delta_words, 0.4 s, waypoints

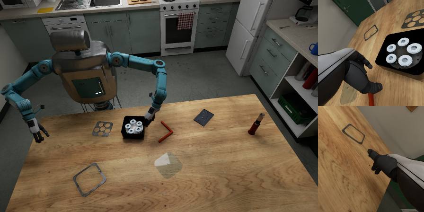R -787 1002 654, 0 100 0, 40 0 -91, 0, tips 65 95 80, 23 81 105, 5 84 111. L -89 1016 757, -1 100 -1, 60 2 80, 32, tips 15 -15 124, 15 -79 125, 6 -43 74. Base. Camera 1902, -2 75 67, 100 3 0

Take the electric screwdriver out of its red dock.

R right 0t500500500i500500500m500500500 L right 0t500500500i500500500m500500500 B519580520
